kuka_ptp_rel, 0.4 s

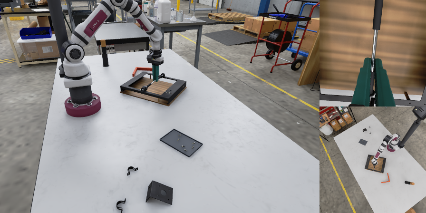R joints -14 41 98 -13 48 -41, 415 99 62, 0 0 -100, -68 74 0, 6. Camera 53 -998 575, 29 81 -52, 94 -33 1

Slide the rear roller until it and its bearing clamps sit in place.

GRIP(20.9)
